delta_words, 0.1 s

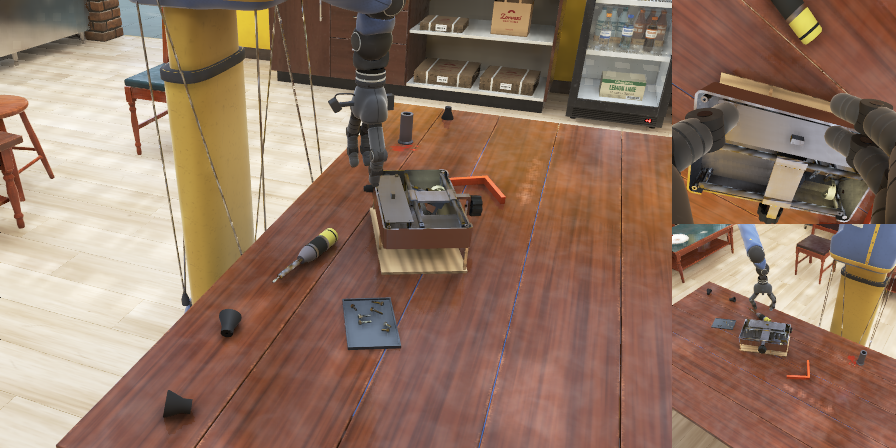R 70 556 1256, 0 100 0, -25 0 97, 75, tips 0 -50 177, 15 48 178, -15 48 178. Base. Camera 757, 0 48 87, 100 -1 0

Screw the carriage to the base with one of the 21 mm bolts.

R left 9 down 4 near 1 cw 9 close 17t500513498i500491499m500491499 B500500500
